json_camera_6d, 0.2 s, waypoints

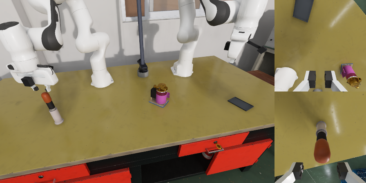R -465 -14 650, 4 83 56, 98 7 -16, 54. L 494 -165 689, 4 83 56, -65 45 -61, 14. Camera 563, -4 -83 -56
{"right": {"position": [-0.465, -0.014, 0.650], "rotation": [0.170, -0.561, 0.810, 0.985, 0.066, -0.161], "gripper": 0.054}, "left": {"position": [0.494, -0.165, 0.689], "rotation": [0.755, 0.339, -0.561, -0.654, 0.446, -0.611], "gripper": 0.014}}

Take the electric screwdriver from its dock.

{"right": {"position": [-0.464, -0.009, 0.653], "rotation": [0.169, -0.565, 0.808, 0.985, 0.063, -0.163], "gripper": 0.054}, "left": {"position": [0.494, -0.165, 0.689], "rotation": [0.755, 0.339, -0.561, -0.654, 0.446, -0.611], "gripper": 0.014}}
